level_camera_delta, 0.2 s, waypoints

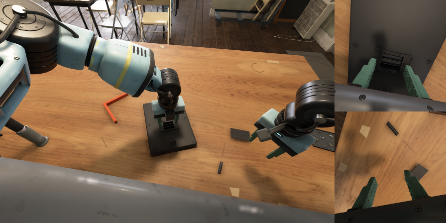R 294 422 171, 0 100 -1, -56 1 83, 55. L 3 501 311, 0 100 0, 98 0 21, 56. Base. Head 9 54. Camera 562, 0 81 59, 100 0 0

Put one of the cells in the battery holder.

R476513493500531500500 L482480499500500499500 B500500500
